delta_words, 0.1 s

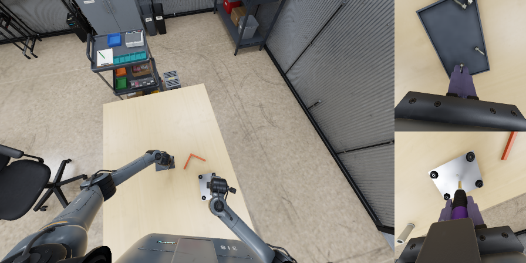R 96 854 -15, 0 100 0, 7 0 100, 29. L -204 1022 134, 1 100 0, 34 0 94, 3. Base. Camera 1055, 0 93 36, 100 0 0

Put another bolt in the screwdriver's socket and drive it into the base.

R right 1 down 7 near 1 tipaway 0 close 29 L right 14 up 36 near 7 tipaway 2 cw 8 tipright 2 close 3 B500500500
